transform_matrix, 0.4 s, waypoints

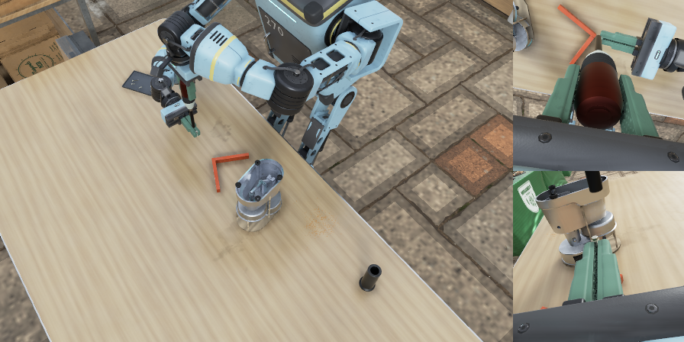R 484 37 182, 0 99 -12, 100 0 1, 2. L 494 53 391, 0 0 -100, 0 -100 0, 37. Base. Camera 878 887 1327, -33 -44 -83, -80 60 0
right matrix: -0.006 1.000 -0.002 0.484 0.120 0.003 0.993 0.037 0.993 0.005 -0.120 0.182; gripper: 0.002
left matrix: 1.000 -0.005 -0.001 0.494 -0.005 -1.000 0.003 0.053 -0.001 -0.003 -1.000 0.391; gripper: 0.037
base: 0.000 0.000 0.000

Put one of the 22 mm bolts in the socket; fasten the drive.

right matrix: 0.001 1.000 0.004 0.484 0.098 -0.004 0.995 0.044 0.995 -0.001 -0.098 0.204; gripper: 0.000
left matrix: 1.000 -0.004 0.001 0.494 -0.004 -1.000 0.004 0.053 0.001 -0.004 -1.000 0.391; gripper: 0.027
